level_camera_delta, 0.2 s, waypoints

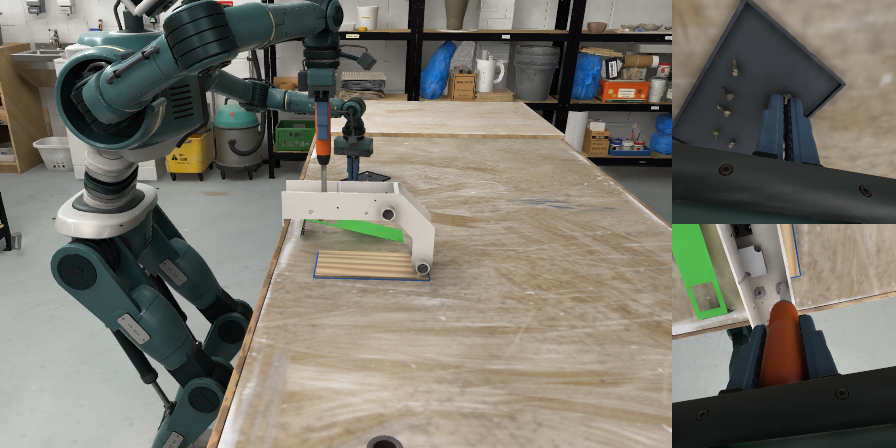R -23 261 1073, 1 100 0, -3 0 -100, 29. L 54 545 1656, 0 100 0, -96 0 28, 4. Base. Camera 560, 0 39 92, 100 0 0

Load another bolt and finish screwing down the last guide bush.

R500499500500500500471 L500501499500500500496 B500500500
